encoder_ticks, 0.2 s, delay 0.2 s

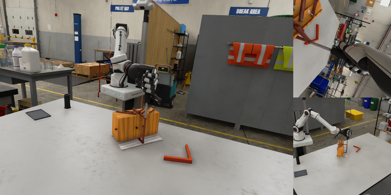R joints -43 32 89 -66 -45 -4, 574 658 296, 68 64 -36, -69 73 0, 0, tips 91 136 113, 31 50 89, 8 51 78, -18 52 67, -42 62 70. Torso joints 482. Base. Camera 1172 1024 503, -81 -51 -30, -56 82 10
1564,2414,3058,1293,1534,2005,0,91,136,113,31,50,89,8,51,78,-18,52,67,-42,62,70,482,0,0,2048

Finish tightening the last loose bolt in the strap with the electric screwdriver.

1564,2418,3066,1324,1528,1970,0,91,135,113,31,51,87,8,54,79,-18,54,66,-42,63,70,482,0,0,2048
